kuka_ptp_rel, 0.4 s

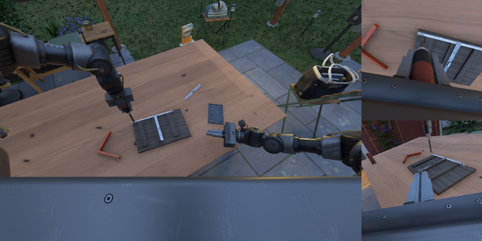R joints 42 51 -102 97 15 34 -136, 402 -137 141, 16 98 -9, 99 -17 -1, 2. L joints 96 31 -125 97 -58 1 -6, 522 275 165, -1 0 -100, 34 -94 -1, 32. Torso joints 833. Base. Head 0 60. Camera 117 0 752, 50 0 -87, 0 -100 0

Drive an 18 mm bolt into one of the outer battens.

R: PTP_REL {A1 0.01, A2 -0.03, A3 0.01, A4 -0.07, A5 -0.01, A6 0.04, A7 0.05}
R: GRIP(0.0)
L: PTP_REL {A1 -0.47, A2 -0.23, A3 -0.13, A4 -1.28, A5 0.32, A6 0.27, A7 -0.85}
L: GRIP(10.4)
